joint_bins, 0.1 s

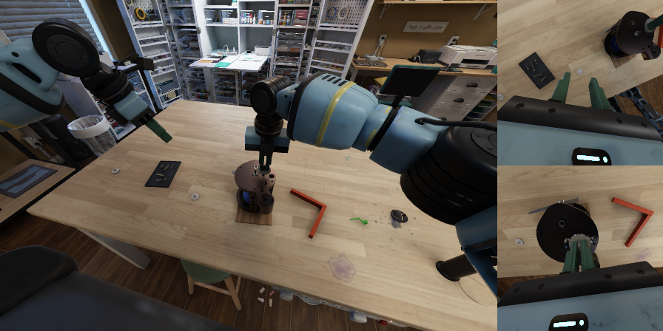R joints 126 -4 -93 59 97 -90 55, 564 64 171, -1 0 -100, 14 -99 0, 6. L joints 125 69 -74 110 96 -87 8, 510 332 276, 31 -22 -93, -57 -82 0, 36. Torso joints 371. Base. Head 15 44. Camera 207 21 516, 70 18 -69, 25 -97 0

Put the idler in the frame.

128 127 127 126 128 127 129 0 128 128 128 128 128 128 128 83 128 128 128 128 128 128
